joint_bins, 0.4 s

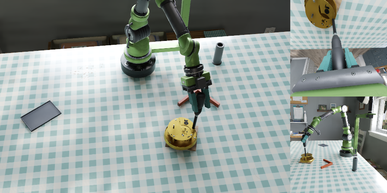R joints -31 10 -7 107 -15 32 4, 460 187 981, 56 16 -81, -28 96 0, 39. Camera 1229 -98 1974, -64 7 -76, 11 99 0

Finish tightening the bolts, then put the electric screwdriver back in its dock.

128 129 128 129 129 125 129 79
